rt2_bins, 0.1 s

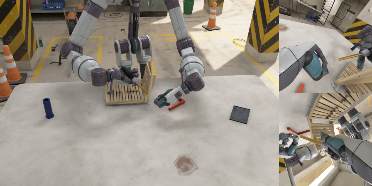R 493 -206 236, 35 89 30, -70 46 -55, 0, tips 85 117 98, 31 59 101, 7 49 87. L 597 -165 78, -66 -50 -55, -66 74 12, 0, tips 24 -49 133, 28 -65 135, 9 -55 82. Base. Camera 1711 -815 966, -75 37 -54, 44 90 0

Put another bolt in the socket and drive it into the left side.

0 128 128 128 128 128 128 255 128 128 128 128 128 128 128 128 128 124 123 131 128 128 127 255 128 128 128 128 128 128 128 128 128 128 128 128
